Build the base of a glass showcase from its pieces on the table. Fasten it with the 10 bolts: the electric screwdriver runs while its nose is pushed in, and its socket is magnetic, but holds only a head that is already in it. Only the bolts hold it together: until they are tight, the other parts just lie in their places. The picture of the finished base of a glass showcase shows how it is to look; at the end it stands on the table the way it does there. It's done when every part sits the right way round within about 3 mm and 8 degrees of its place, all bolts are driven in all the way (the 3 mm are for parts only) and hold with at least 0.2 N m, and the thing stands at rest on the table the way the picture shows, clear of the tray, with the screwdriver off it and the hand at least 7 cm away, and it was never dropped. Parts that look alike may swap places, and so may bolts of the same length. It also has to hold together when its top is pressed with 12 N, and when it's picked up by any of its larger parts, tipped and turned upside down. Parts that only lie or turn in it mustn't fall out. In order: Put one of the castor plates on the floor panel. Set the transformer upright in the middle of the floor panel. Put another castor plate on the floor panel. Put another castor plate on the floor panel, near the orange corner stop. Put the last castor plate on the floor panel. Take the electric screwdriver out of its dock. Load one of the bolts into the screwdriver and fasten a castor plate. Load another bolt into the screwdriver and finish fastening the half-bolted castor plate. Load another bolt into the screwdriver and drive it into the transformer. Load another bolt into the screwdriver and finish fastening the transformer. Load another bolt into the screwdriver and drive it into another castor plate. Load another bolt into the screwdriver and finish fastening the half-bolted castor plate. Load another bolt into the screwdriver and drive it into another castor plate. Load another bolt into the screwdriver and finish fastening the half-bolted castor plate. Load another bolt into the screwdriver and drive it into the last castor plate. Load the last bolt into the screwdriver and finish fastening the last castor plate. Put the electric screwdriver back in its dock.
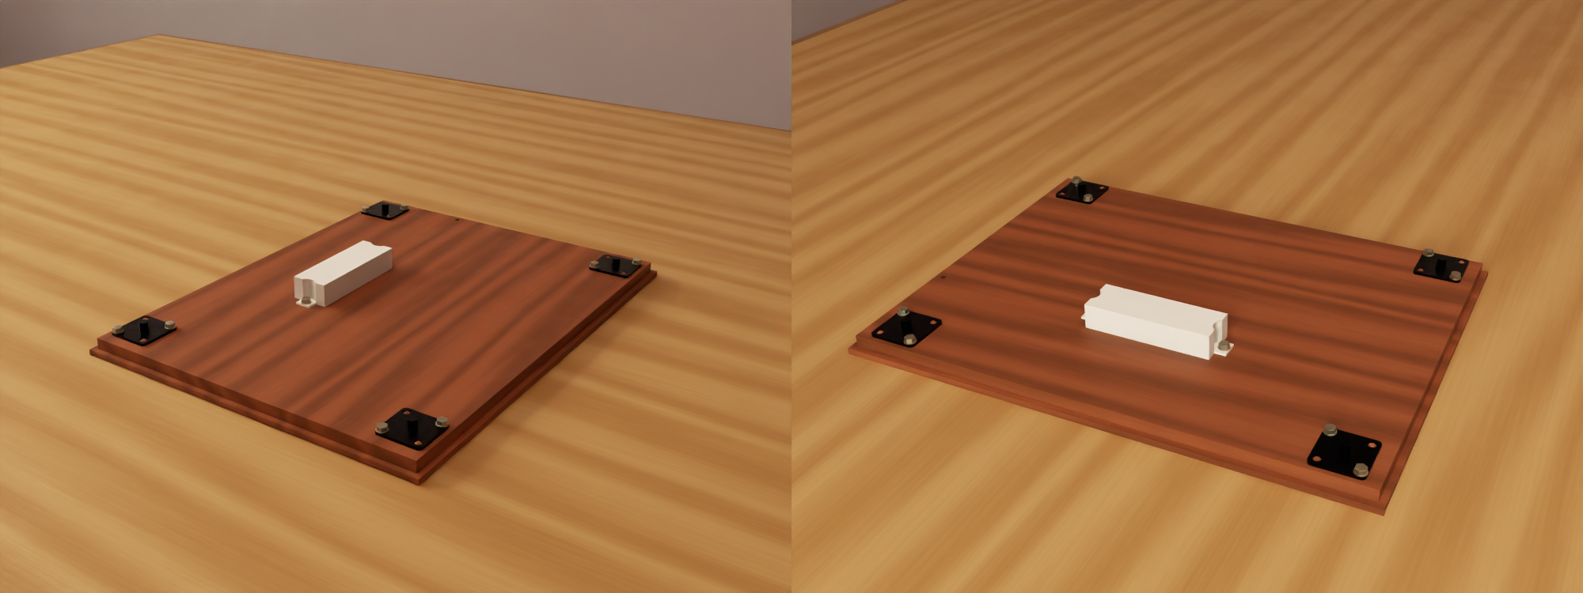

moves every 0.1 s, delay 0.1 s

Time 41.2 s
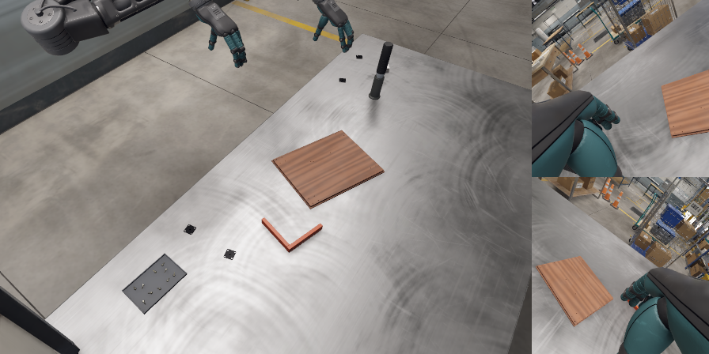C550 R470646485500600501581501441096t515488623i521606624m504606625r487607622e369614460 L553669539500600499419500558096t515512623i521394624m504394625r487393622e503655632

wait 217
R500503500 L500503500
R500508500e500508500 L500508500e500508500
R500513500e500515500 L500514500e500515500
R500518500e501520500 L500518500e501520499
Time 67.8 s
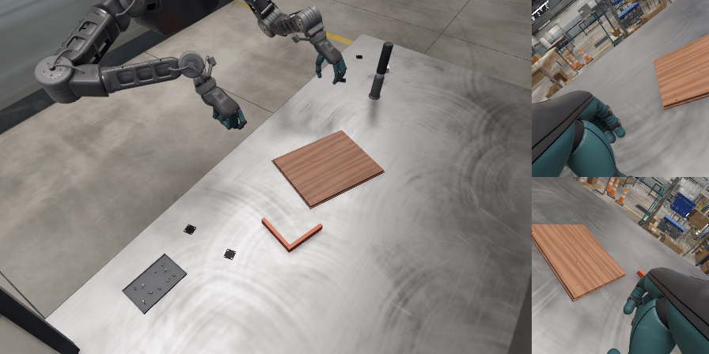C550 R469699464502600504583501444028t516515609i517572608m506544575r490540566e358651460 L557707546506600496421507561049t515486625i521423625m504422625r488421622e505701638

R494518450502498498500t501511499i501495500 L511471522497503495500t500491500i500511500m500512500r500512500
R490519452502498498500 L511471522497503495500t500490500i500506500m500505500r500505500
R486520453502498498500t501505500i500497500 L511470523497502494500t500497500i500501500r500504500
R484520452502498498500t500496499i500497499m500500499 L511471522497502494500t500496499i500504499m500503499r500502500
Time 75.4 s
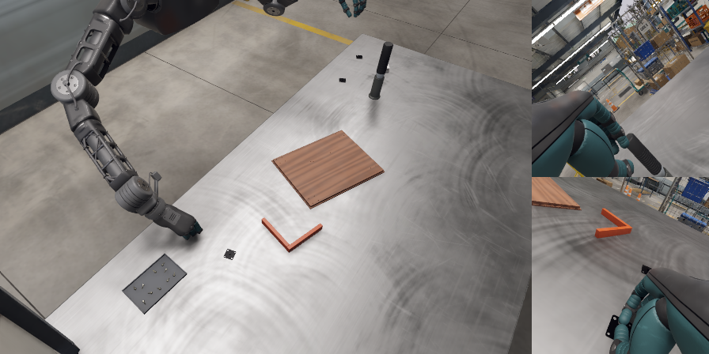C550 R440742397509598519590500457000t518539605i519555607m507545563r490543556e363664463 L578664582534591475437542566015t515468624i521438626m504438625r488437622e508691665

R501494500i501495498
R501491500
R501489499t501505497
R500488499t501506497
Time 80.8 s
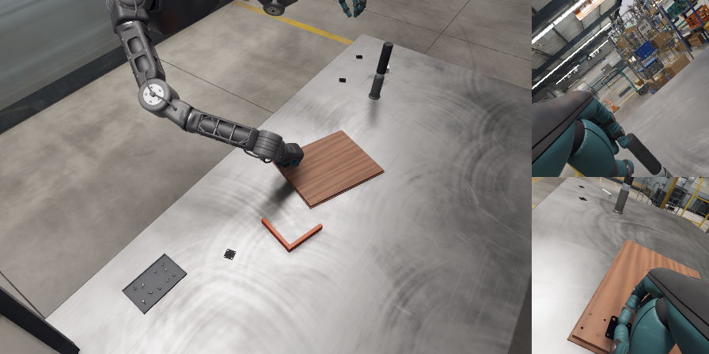C550 R515736460489598518587501549000t518539606i519555607m507545563r490543556e419674469 L578664582534591475437542566015t515468624i521438626m504438625r488437622e508691665

hold
R500500499
hold
hold
hold
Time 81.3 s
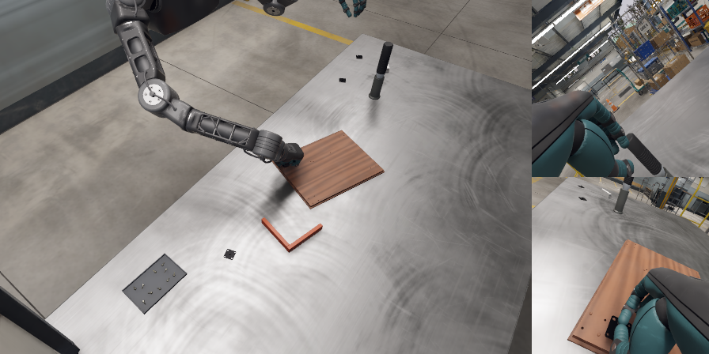C550 R515736460489598518587501549000t518539606i519555608m507545563r490543556e419674469 L578664582534591475437542566015t515468624i521438626m504438625r488437622e508691665

hold
hold
hold
hold
hold
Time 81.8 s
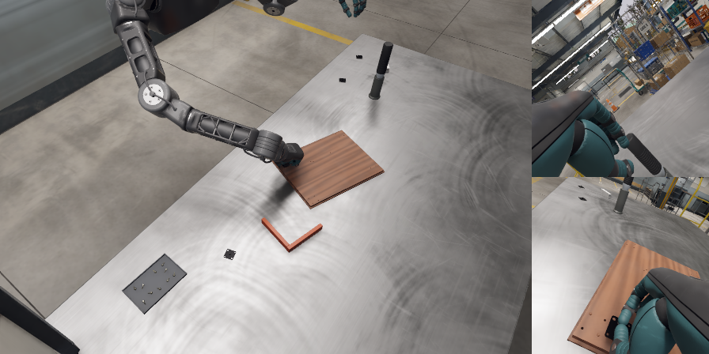C550 R515736460489598518587501549000t518539606i519555608m507545563r490543556e419674469 L578664582534591475437542566015t515468624i521438626m504438625r488437622e508691665

hold
hold
hold
Ri501494496
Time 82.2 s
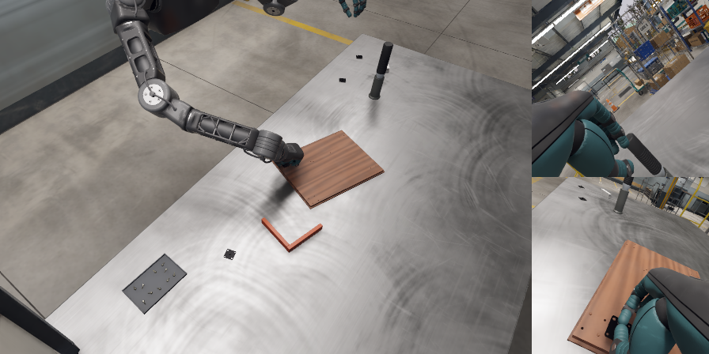C550 R515736460489598518587501549000t518539606i519555608m507545563r490543556e419674469 L578664582534591475437542566015t515468624i521438626m504438625r488437622e508691665

Rt501505498
hold
R500500501
R498501504
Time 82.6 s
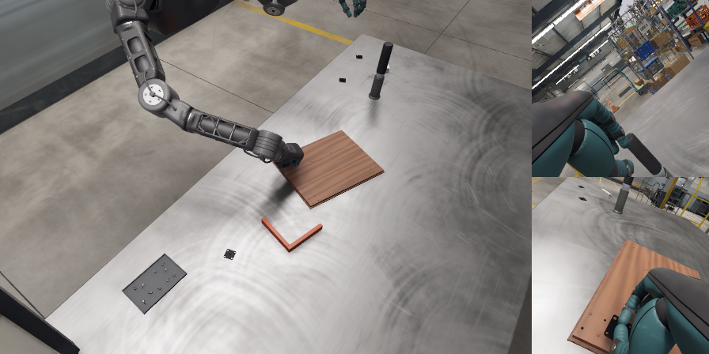C550 R515736460489598518587501549000t518539606i519555607m507545563r490543556e419674469 L578664582534591475437542566015t515468624i521438626m504438625r488437622e508691665

R495502507501499500500t500506496i501496497
R491503512i501496498
R490503515
R493504512500499499500
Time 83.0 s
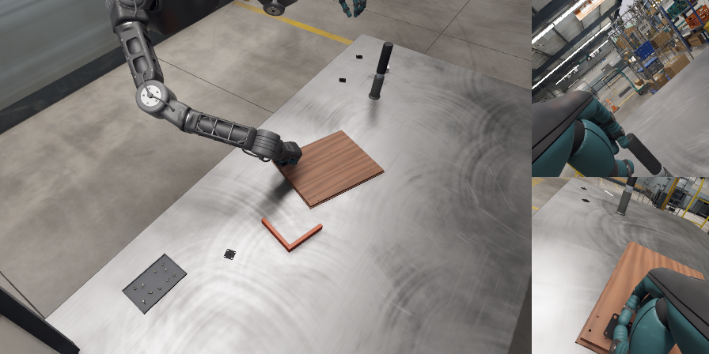C550 R513737463489598519587500549000t518539607i519554606m507545563r490543556e416676469 L578664582534591475437542566015t515468624i521438626m504438625r488437622e508691665

R497504506
R500504503
R500504501
R499503501
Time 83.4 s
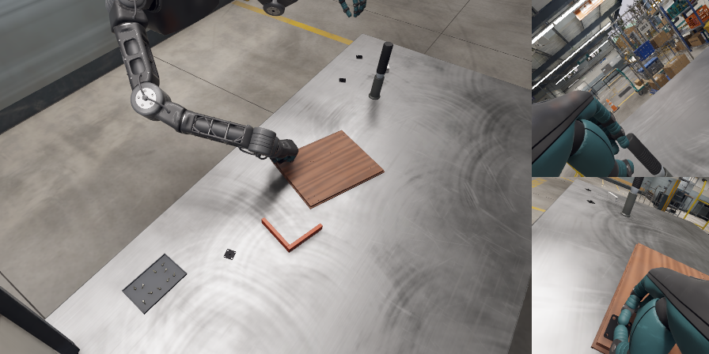C550 R511738466490598519587499550000t518539606i519554607m507545563r490543556e413677469 L578664582534591475437542566015t515468624i521438626m504438625r488437622e508691665

R499502500
Rt501506497
R499501500
Ri500497499
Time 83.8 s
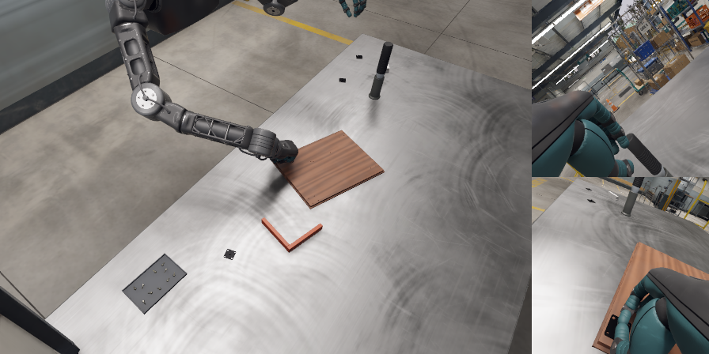C550 R511739466490598519587499550000t518541604i520552606m507545563r490543556e413678469 L578664582534591475437542566015t515468624i521438626m504438625r488437622e508691665

hold
hold
Rt500504498
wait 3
R499501501
R500501502
R501501501
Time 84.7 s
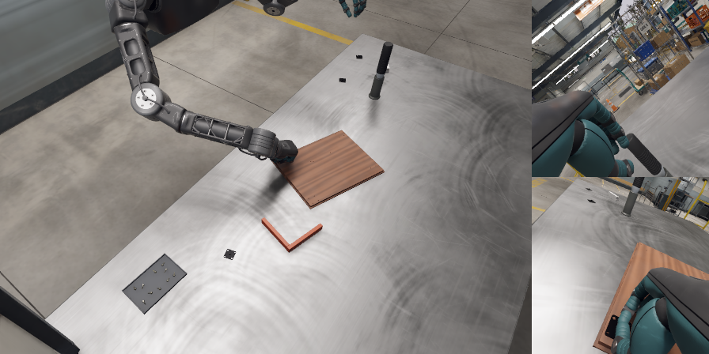C550 R511739466490598519587499550000t517543604i519552606m507545563r490543556e413678469 L578664582534591475437542566015t515468624i521438626m504438625r488437622e508691665

R501500500t501503499
hold
R500500499i500497499
Rt501503499
R500500500
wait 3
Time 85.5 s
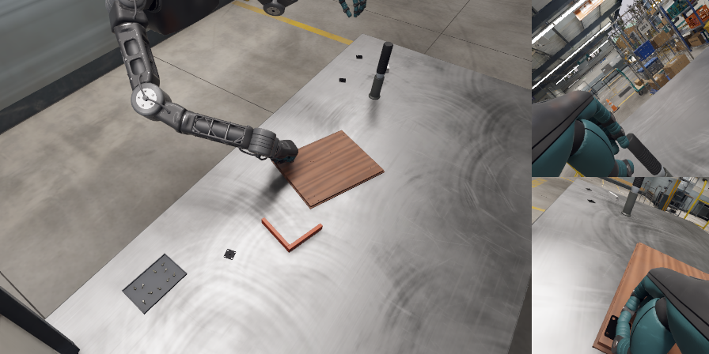C550 R511739466490598519587499550000t518543604i519551606m507545563r490543556e413678469 L578664582534591475437542566015t515468624i521438626m504438625r488437622e508691665

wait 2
Rt501502499i501498499m500500501r500500501
Rt500497501i499503501m500499505r500498505
Rt500493502i499507502m499501507r500500507
Rt500491502i499508502m500499509r500498508
Rt500492502i499506501m500499507r500499505
Rr500499503
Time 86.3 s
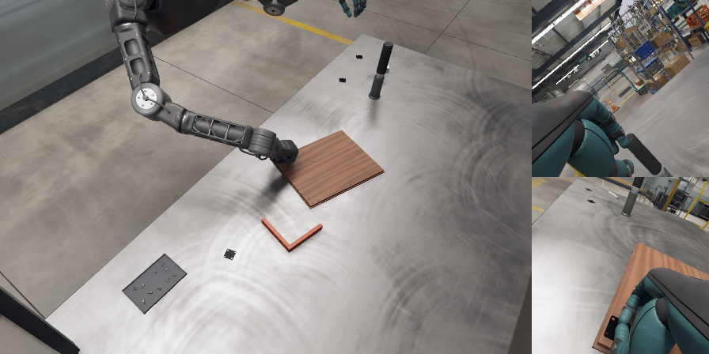C550 R511739466490598519587499550000t518538606i519557608m506545570r490542563e413678469 L578664582534591475437542566015t515468624i521438626m504438625r488437622e508691665

Rt500499500
Rt500499500i500501500
R500498499t500497500i500503500
R500495498
R501490494
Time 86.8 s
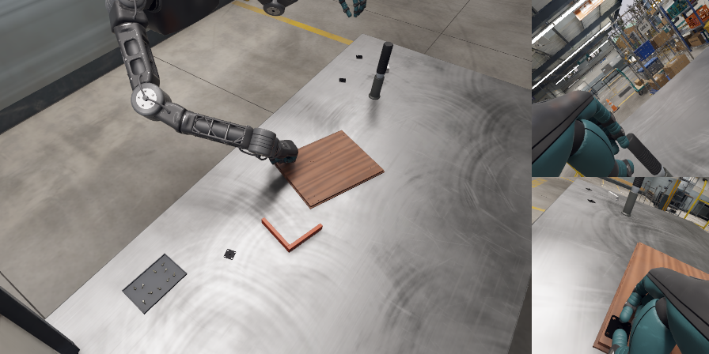C550 R511739466490598519587499550004t517533607i518561608m506543574r490541566e413678469 L578664582534591475437542566015t515468624i521438626m504438625r488437622e508691665

R503487488
R504488485
R502492486
R501495491
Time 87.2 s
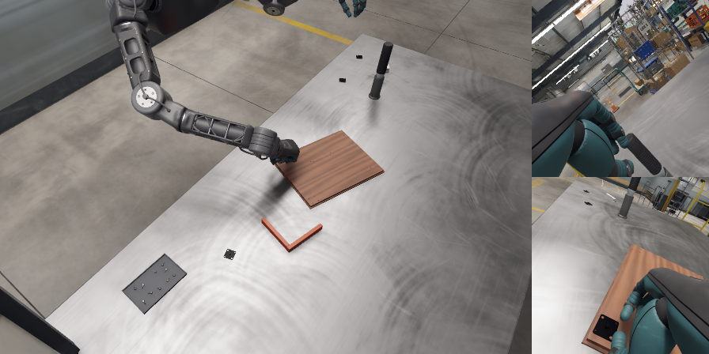C550 R512735462490598519587499550007t517531607i518563608m506543574r490541566e414676468 L578664582534591475437542566015t515468624i521438626m504438625r488437622e508691665

hold
hold
hold
hold
hold
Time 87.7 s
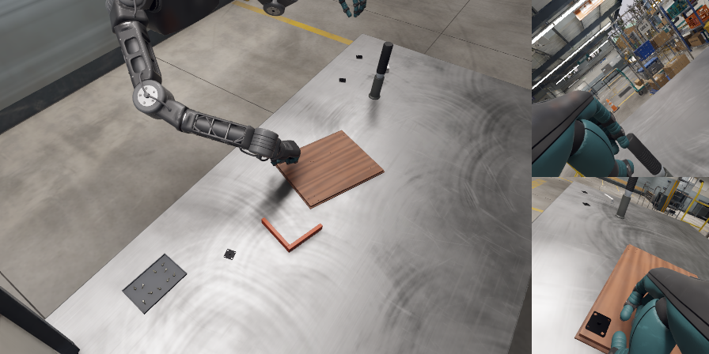C550 R512733460490598519587499550007t517531607i518563608m506543574r490541566e415675468 L578664582534591475437542566015t515468624i521438626m504438625r488437622e508691665

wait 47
R500498500
R500495500
R499487499
R499477499
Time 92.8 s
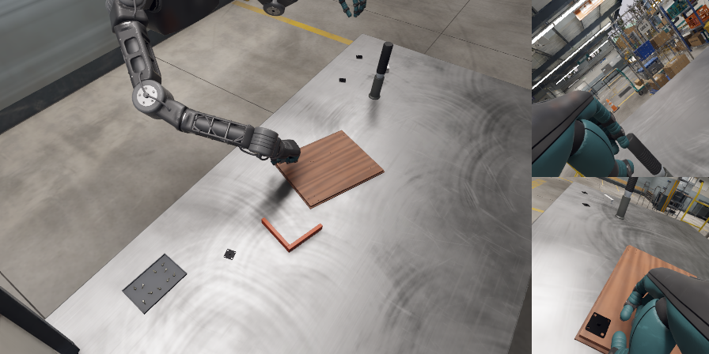C550 R512732460490598519587499550007t517531607i518563608m506543574r490541566e415674468 L578664582534591475437542566015t515468624i521438626m504438625r488437622e508691665

R499469499
R498465499
R498468500
R500477500
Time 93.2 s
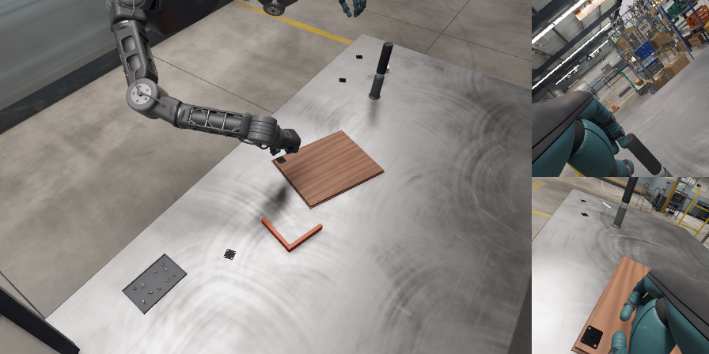C550 R512719459490598518587499550007t517531607i518563608m506543574r490541566e413671465 L578664582534591475437542566015t515468624i521438626m504438625r488437622e508691665

R501487500
hold
hold
R500500500
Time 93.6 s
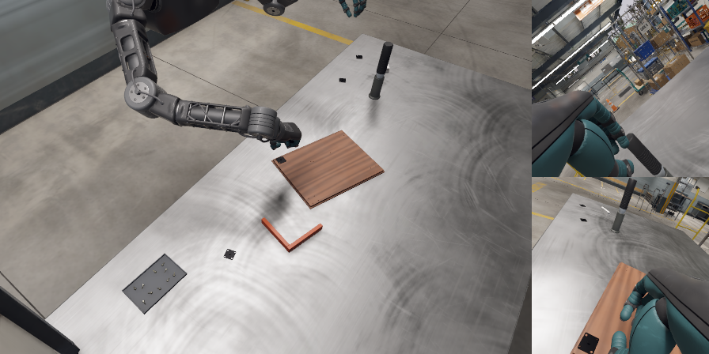C550 R512714459490598519587499550007t517531607i518563608m506543574r490541566e412669463 L578664582534591475437542566015t515468624i521438626m504438625r488437622e508691665

hold
hold
B501500495
B505500484
B510500470
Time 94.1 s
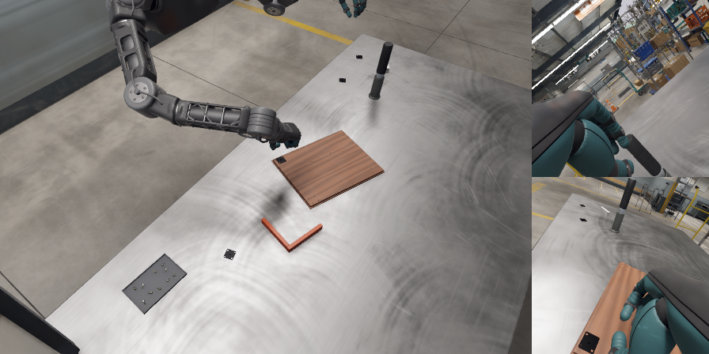C550 R511714459490598519587499549007t517531607i518563608m506543574r490541566e412669463 L578664580534591474438542566015t515468624i521438626m504438625r488437622e509691665

B514500456
B518501444
B521502434
B523502428
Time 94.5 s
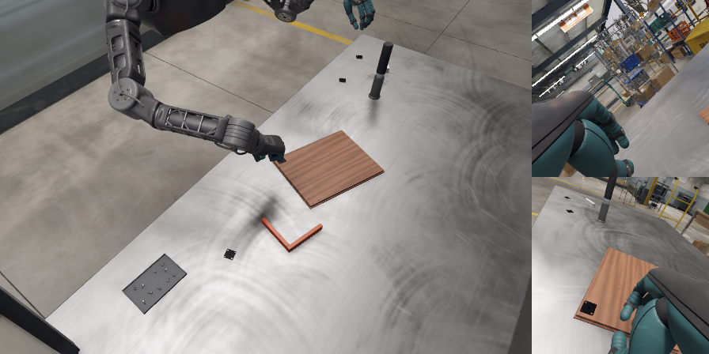C550 R497714443493598520593499537007t517531607i518563608m506543574r490541566e402669462 L581664555530591470448542574015t515468624i521438626m504438625r488437622e522691650

B524503425
B523506425
B522507428
B520506434
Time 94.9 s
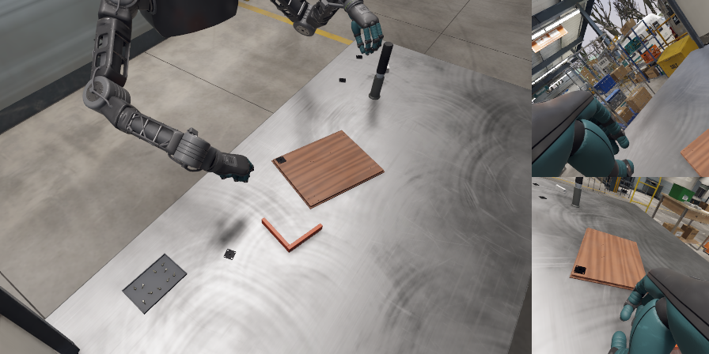C550 R476714426497598521598499518007t517531607i518563608m506543574r490541566e384669464 L579664519524591465463542583015t515468624i521438626m504438625r488437622e542691622

B517506442
B513506453
B509505466
B505503481
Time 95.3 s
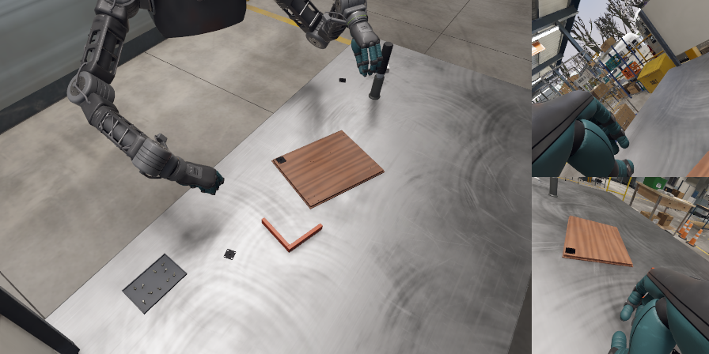C550 R453714416501598521600499499007t517531607i518563608m506543574r490541566e371669469 L572664488517591461479542588015t515468624i521438626m504438625r488437622e554691597

hold
hold
hold
hold
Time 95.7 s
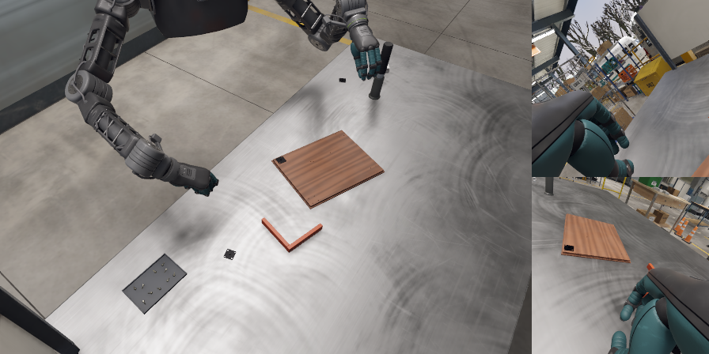C550 R451714415501598521600499497007t517531607i518563608m506543574r490541566e368669471 L571664485516591461481542589015t515468624i521438626m504438625r488437622e555691592

hold
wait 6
Lt500501500i500498500
Lt499509502i499488502m500506496r500504498
Lt500521503i498475502m501518478r501517486
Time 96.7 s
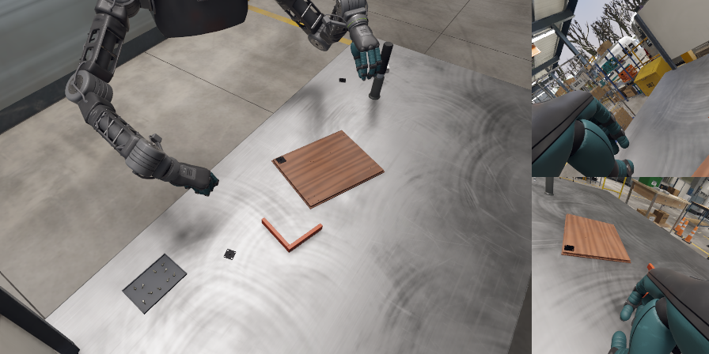C550 R451714415501598521600499497007t517531607i518563608m506543574r490541566e368669470 L571664485516591461481542589016t515468624i521438626m504438625r488437622e555691593

Lt500534500i496465499m502518462r503525464
Lt500534497i495472497m502511461r502517454
Lt500522497m501501474r501503466
Lt500511498i498493498m500499488r500499484
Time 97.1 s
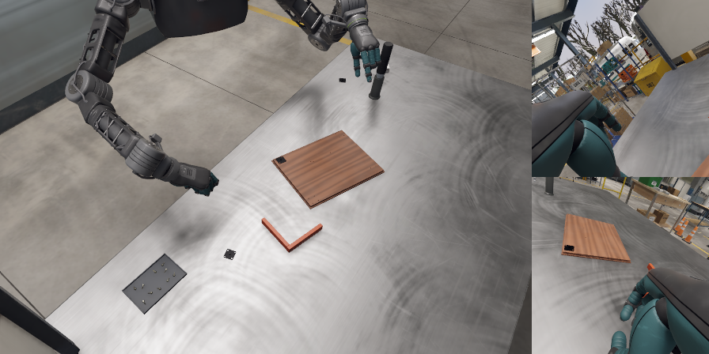C550 R451714415501598521600499497007t517531607i518563608m506543574r490541566e368669470 L571664485516591461481542589057t515501625i517402626m506458587r490462585e555691593

Lr500500494
Lm500500498r500500496
Lr500499497
hold
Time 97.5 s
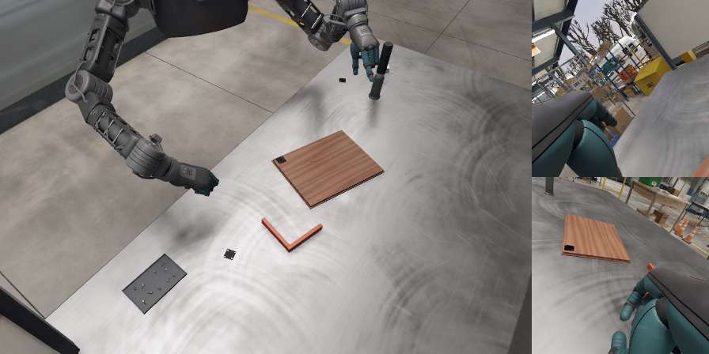C550 R451714415501598521600499497007t517531607i518563608m506543574r490541566e368669470 L571664485516591461481542589071t515512623i515396624m506457575r490460567e555691593

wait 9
L501498503t500485501i500512501
R499499501500501500500 L504495508500499500500t500484500
R498498501500502500500 L507490516501497500500t500486497i500512498
R496498502499503500500 L509486525502496501500t500491492i500511488
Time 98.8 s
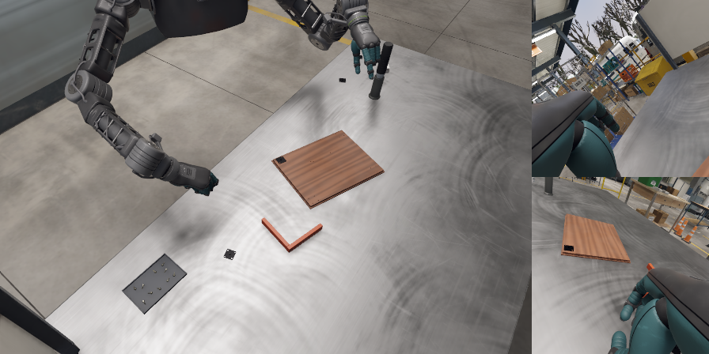C550 R451714415501598521600499497007t517531607i518563608m506543574r490541566e368669471 L573663487516591461480542589051t515498624i515408625m506457574r490460566e556691593

R495497502499503500500 L513482533502495501500t501488484i501513482
R494497503499504500500 L517480540502494501500t501490486i501510486
R492496503499505500500 L520479544502492501500t501489491i501510494
R490495503499506500500 L521481545503491502500t501490497i501510499
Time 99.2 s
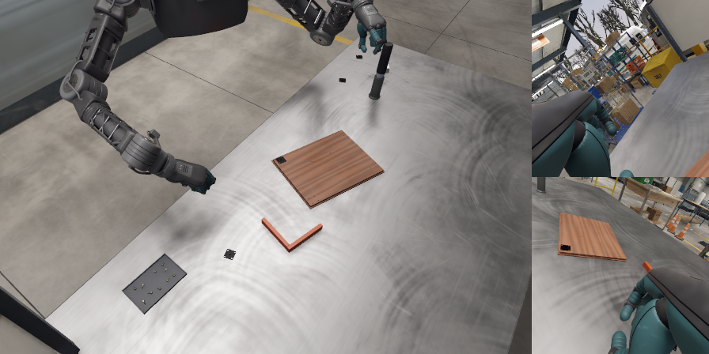C550 R449712416502598520600499491007t517531607i518563608m506543574r490541566e364669472 L579655502518592464472539588029t516484608i516423608m506457574r490460566e557689598

R489494503499506500500 L522485545503491502500t501488499i501512500
R488494505499507501500 L523490546503490502500i501505500
R487493506498508501500 L523496548504489502500i501505500
R486492507498509500500 L522502550504489502500t500497500
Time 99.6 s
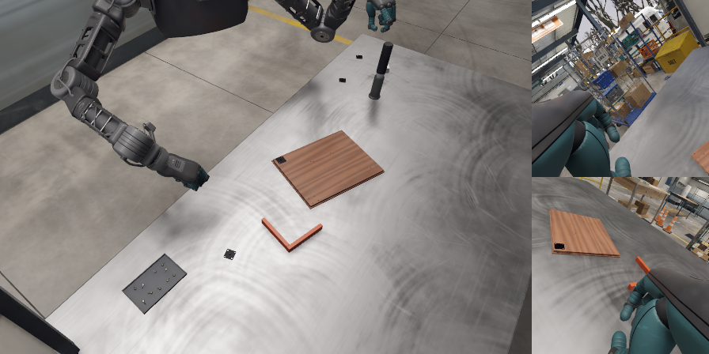C550 R444710418503598517598500481007t517531607i518563608m506543574r490541566e356669474 L588649522520593470459535584011t517471607i518434608m506457574r490460566e557688603

R484493507498510500500 L521506548504489502500t499505499i500503499
R484493507498510501500 L521509545504488503500t500501499i501505498m500500498r500500498
R484493507498510501500 L521513543503487503500t501497498i501507497m500500497r500500497
R485493507499511501500 L520517544503487503500t501494498i501507497m500500497r500500497e483505523
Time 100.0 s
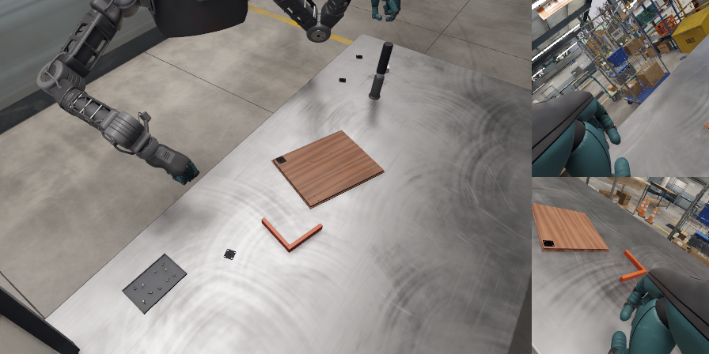C550 R437707421505599513595500467007t517531607i518563608m506543574r490541566e346667479 L597652542521595478444530578009t517472606i518439607m506457573r490460565e552691608

R483493507499511501500 L519521544503487503500t501494498m500500497r500500497
R483493508498510501500 L520524543504488503500t500500502i499494503m500500502r500500503
R484493507498510501500 L520528541503488504500m500500502e476509514
R484495506498511501500 L519531541503487504500m500500502r500500503
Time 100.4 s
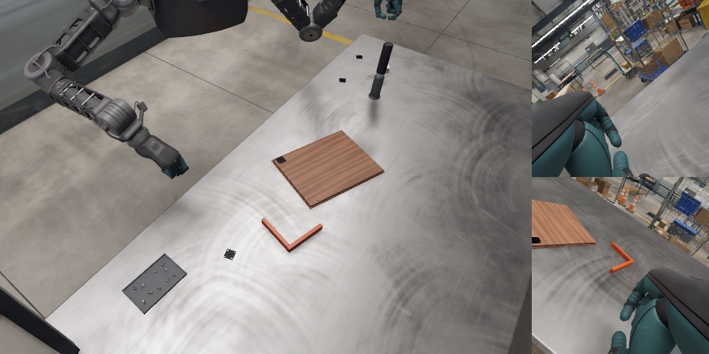C550 R430704424505599510588500453007t517531607i518563608m506543574r490541566e337663484 L605661561519597486430524567003t518467605i518441607m506457572r490460564e544694616

R484496507498511501500 L517534541503487503500m500500502
R483496508498511502500 L516536539502487503500
R483495508498511502500 L516537537502488504500
R484495507498510501500 L516538536502488504500
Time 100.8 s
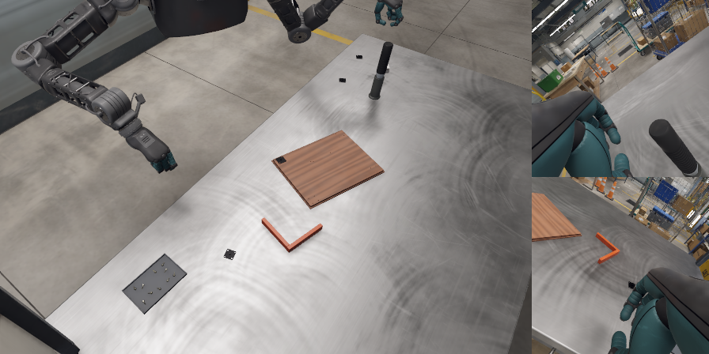C550 R423702427504600506579500439007t517531607i518563608m506543574r490541566e329657489 L613676578516598492417518553006t518468606i518437608m506457574r490460566e532698620

R485496508499510501500 L517538536502488503500
R485497508499510502500 L517539535502488503500
R486498506499510502500 L517540533501488504500
R487498505499509502500 L518541532501488504500
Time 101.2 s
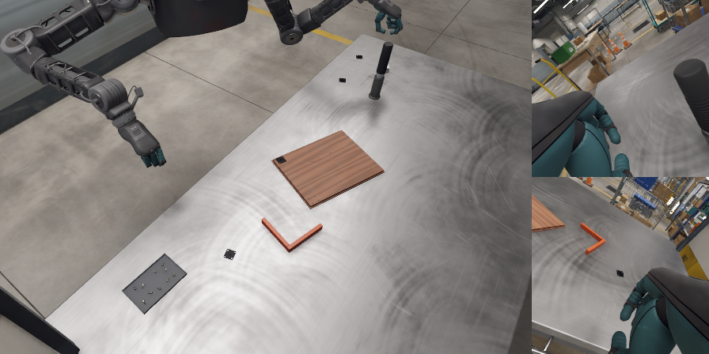C550 R417700430503600503569500428007t517531607i518563608m506543574r490541566e322650493 L620693594511599496409512539006t518468607i518437608m506457574r490460566e524701622

R488497504499508501500 L517542531501488503500
R489497504499507501500 L514543530501489503500
R490498504499506501500 L512544528501489503500
R491499504499505501500 L513545527501489503500
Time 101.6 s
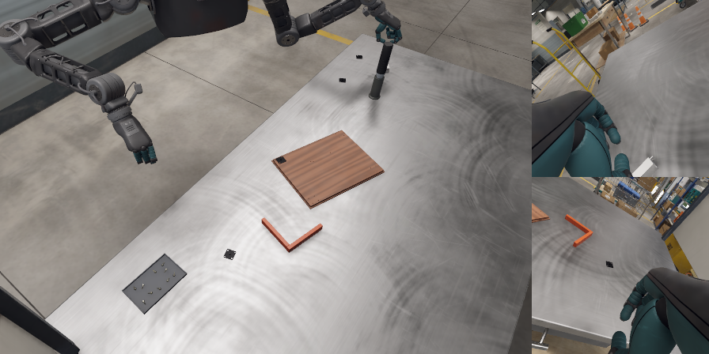C550 R412699432502600502561500420007t517531607i518563608m506543574r490541566e319645496 L626711607506600498403506523006t518468607i518437608m506457574r490460566e520703621

R493499503500504501500 L512543524500489503500
R494499502500504501500 L511538521500490503500
R496499502500503501500 L510529516500492502500
R497500502500502501500 L507520512500495501500
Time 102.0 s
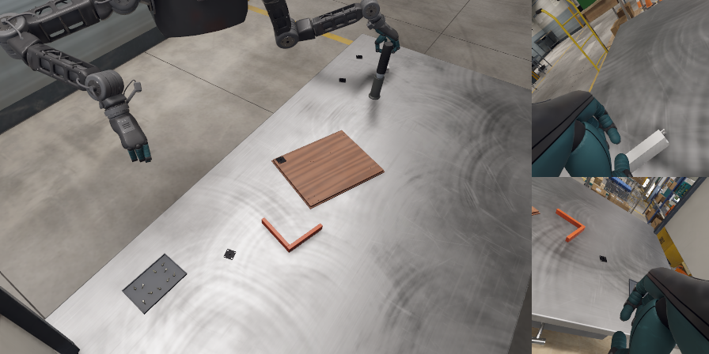C550 R409699433500600501555500417007t517531607i518563608m506543574r490541566e317641498 L630728617501600499400501508006t518468607i518437608m506457574r490460566e519704619

R498500501 L504512507
R499500500500501500500 L501505503501499500500
hold
hold
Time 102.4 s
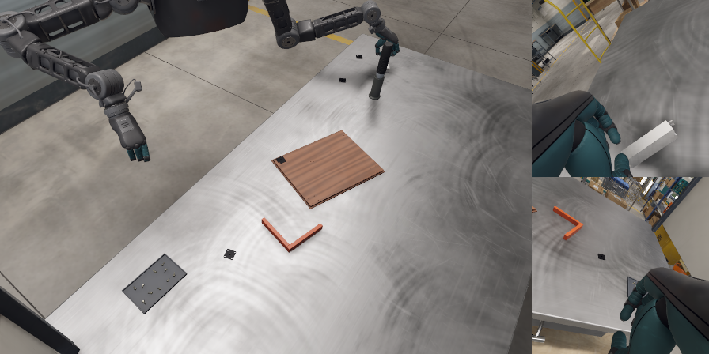C550 R408699433500600501554501416007t517531607i518563608m506543574r490541566e316640499 L632732620500600499400500505006t518468607i518437608m506457574r490460566e520704619

hold
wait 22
L500501499t500502500i500498500
L500503495500499498500
L501506489500499496500t499505500i499496500
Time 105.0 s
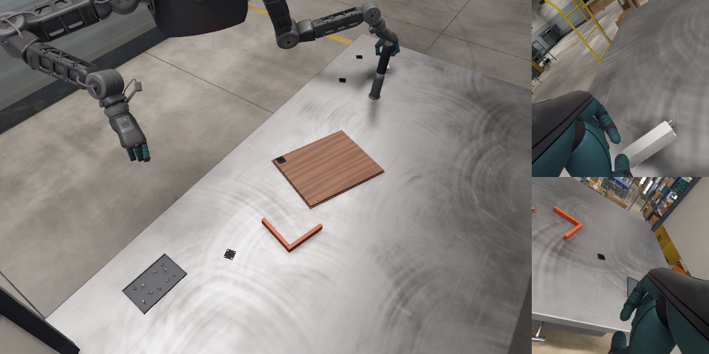C550 R408699433500600501554501416007t517531607i518563608m506543574r490541566e316640499 L632732619501600500400501505008t518469606i518436608m506457574r490460566e520704618

L501508483499499494500
L501510482499499493500t499504500i499497500
L500512488500499495500t500502500
L500512495
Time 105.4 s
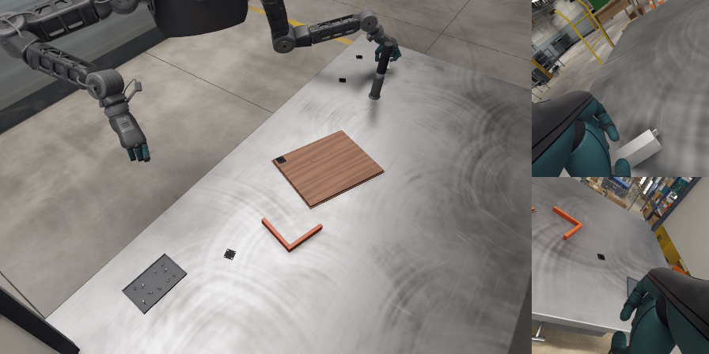C550 R408699433500600501554501416007t517531607i518563608m506543574r490541566e316640499 L633735613508600499400508503014t517474606i517433608m506457574r490460566e516706614

R500500501 L501508499500500499500
L500505501
hold
hold
